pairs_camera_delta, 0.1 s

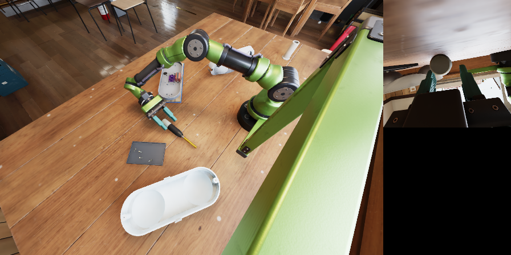R -99 -19 565, 68 72 12, 65 -67 35, 48. Camera 527, 0 -47 -88

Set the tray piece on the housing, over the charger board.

position x=-2 y=-29 z=-17 rotation rx=+2.5 ry=+3.0 rz=+2.4
